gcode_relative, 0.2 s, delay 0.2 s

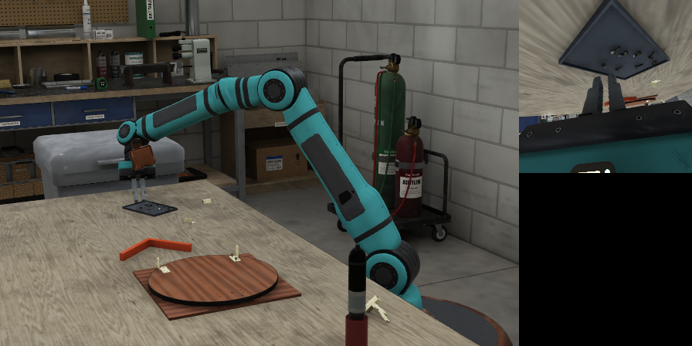R 642 -503 38, 13 65 -75, -98 20 0, 10. Camera 1220 1724 644, -39 -89 -23, -91 41 -2

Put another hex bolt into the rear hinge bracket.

G91 G1 X-1.1 Y-0.8 Z-6.6 A5.8 B-0.7 C-0.1 S10.2
